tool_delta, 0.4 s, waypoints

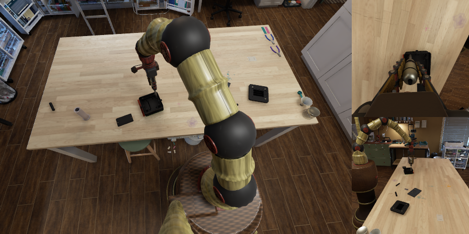R -133 792 581, 2 100 0, 38 0 -92, 32. Base. Camera 974, 0 91 42, 100 0 0

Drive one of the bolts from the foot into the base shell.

R499519496514500500468 B500500500
